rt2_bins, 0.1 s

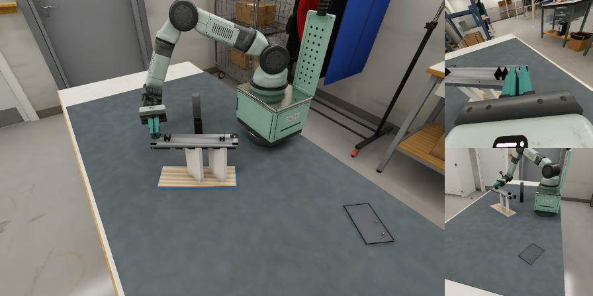R 523 -37 964, 33 92 -19, 94 -34 0, 8. Camera 703 676 1482, -42 -64 -65, -84 55 0

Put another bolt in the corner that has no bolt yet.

0 127 128 132 127 129 128 230
